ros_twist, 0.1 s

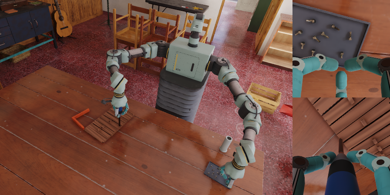R 570 -235 141, -2 -2 -100, -96 -27 2, 22, tips 0 -19 145, 17 9 146, -18 9 146. L 601 464 32, 0 0 -100, -59 81 0, 12, tips 0 14 133, 13 -7 133, -12 -7 132. Base. Camera 1290 244 997, -71 -30 -64, -45 89 8

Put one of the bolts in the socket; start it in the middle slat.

right_twist: {linear: {x: 0.004, y: 0.000, z: -0.002}, angular: {x: 0.00, y: 0.00, z: 0.00}}
right_gripper: {position: 0.008}
right_thumb: {thumb_x: 0.000, thumb_y: 0.000, thumb_z: 0.000}
right_index: {index_x: 0.000, index_y: 0.000, index_z: 0.000}
right_middle: {middle_x: 0.000, middle_y: 0.000, middle_z: 0.000}
left_twist: {linear: {x: 0.000, y: 0.000, z: 0.000}, angular: {x: 0.00, y: 0.00, z: 0.00}}
left_gripper: {position: 0.012}
left_thumb: {thumb_x: 0.000, thumb_y: 0.000, thumb_z: 0.000}
left_index: {index_x: 0.000, index_y: 0.000, index_z: 0.000}
left_middle: {middle_x: 0.000, middle_y: 0.000, middle_z: 0.000}
cmd_vel: {linear: {x: 0.000, y: 0.000}, angular: {z: 0.00}}
